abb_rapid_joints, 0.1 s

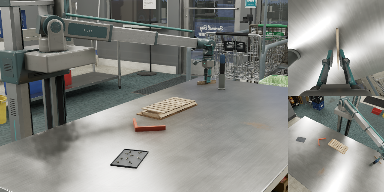R joints -62 81 267 266 0 -81 3, 504 868 29, 0 0 -100, -86 51 0, 17. Torso joints 690. Base. Camera 1687 -1411 578, -58 78 -25, 81 59 -1
MoveAbsJ [-62.3,80.5,266.7,266.2,0.2,-80.6,2.9], vmax, fine, tool0;
g_MoveTo 17.3;
Set_torso [690.0];
Set_base [0.0,0.0,0.0];

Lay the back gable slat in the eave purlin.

MoveAbsJ [-62.0,80.4,266.9,266.4,0.2,-80.4,2.6], vmax, fine, tool0;
